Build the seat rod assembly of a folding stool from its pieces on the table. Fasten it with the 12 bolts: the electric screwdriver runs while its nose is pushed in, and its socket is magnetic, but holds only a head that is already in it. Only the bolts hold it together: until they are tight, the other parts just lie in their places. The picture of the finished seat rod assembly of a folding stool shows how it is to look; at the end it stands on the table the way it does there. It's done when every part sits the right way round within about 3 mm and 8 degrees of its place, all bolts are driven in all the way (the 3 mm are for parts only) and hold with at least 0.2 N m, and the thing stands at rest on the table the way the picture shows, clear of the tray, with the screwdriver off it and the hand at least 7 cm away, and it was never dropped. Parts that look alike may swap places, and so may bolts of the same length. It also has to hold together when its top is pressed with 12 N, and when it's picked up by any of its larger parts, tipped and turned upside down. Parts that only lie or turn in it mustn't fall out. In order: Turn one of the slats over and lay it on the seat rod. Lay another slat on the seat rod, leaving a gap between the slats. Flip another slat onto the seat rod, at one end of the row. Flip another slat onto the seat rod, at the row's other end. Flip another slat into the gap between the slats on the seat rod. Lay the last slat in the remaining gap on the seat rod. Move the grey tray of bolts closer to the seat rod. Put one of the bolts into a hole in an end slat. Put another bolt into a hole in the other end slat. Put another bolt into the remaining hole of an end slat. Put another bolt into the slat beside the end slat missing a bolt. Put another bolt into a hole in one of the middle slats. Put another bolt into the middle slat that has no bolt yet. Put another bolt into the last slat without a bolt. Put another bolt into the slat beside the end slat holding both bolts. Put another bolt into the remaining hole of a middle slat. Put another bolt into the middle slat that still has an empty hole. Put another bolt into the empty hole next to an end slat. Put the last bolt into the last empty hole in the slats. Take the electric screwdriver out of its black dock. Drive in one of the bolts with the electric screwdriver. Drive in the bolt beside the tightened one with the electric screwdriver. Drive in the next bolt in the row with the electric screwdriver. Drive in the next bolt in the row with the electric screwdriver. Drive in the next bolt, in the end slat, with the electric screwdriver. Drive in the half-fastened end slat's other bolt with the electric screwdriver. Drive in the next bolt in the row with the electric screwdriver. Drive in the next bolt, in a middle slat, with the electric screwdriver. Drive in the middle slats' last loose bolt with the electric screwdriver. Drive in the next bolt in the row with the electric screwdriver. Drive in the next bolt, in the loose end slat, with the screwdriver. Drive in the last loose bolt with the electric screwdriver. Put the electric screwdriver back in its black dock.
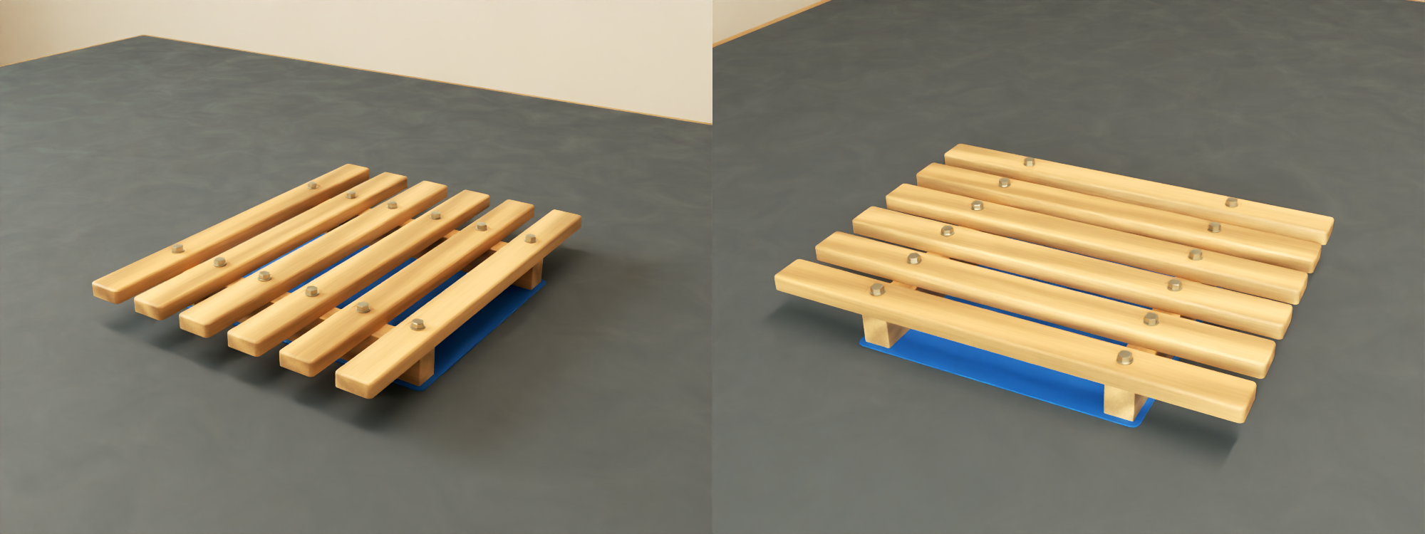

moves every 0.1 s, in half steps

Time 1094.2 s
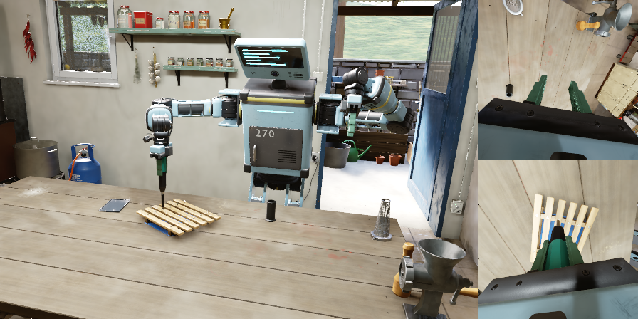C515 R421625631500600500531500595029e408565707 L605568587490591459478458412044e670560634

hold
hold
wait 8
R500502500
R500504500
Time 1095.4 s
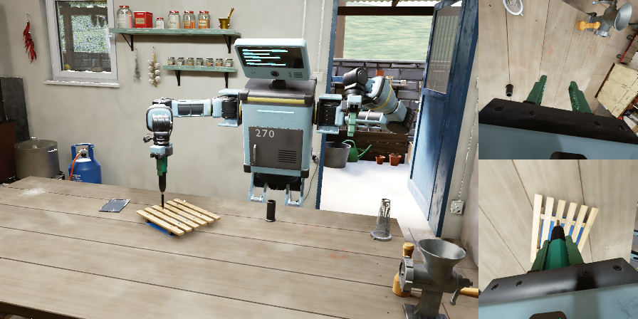C515 R421625631500600500531500595029e408565707 L605568587490591459478458412044e670560634

R500506500
R502506500
R502506500
R500510500
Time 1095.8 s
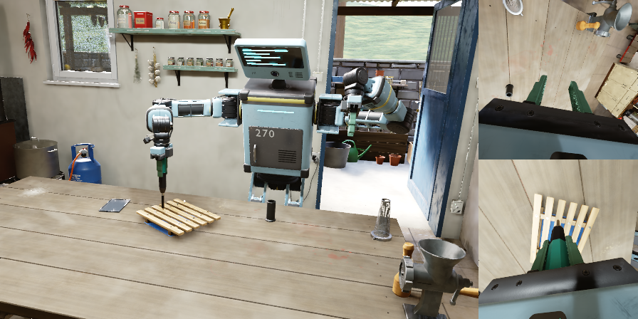C515 R421626631500600500531500595029e408566707 L605568587490591459478458412044e670560634

R498514500
R500512500
R500510500
R500510500
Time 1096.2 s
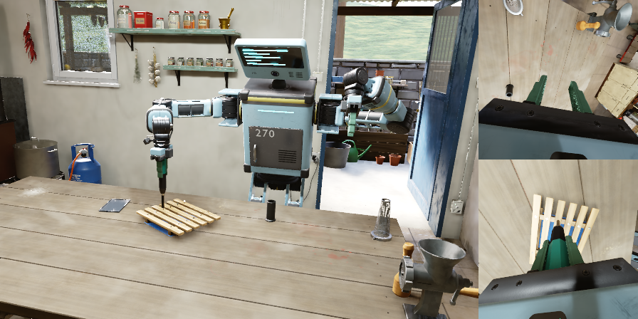C515 R421627632500600501531499595029e408566707 L605568587490591459478458412044e670560634

hold
hold
R498510502
hold
